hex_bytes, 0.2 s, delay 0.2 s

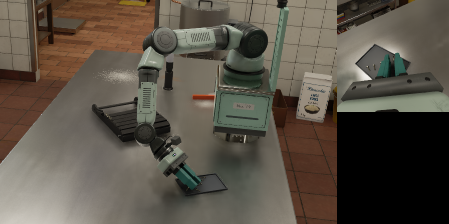R 133 847 1283, 74 51 -43, -50 0 -87, 15. Camera 874, 3 42 91, 100 -6 0

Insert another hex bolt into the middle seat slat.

8047FF819800800800D63
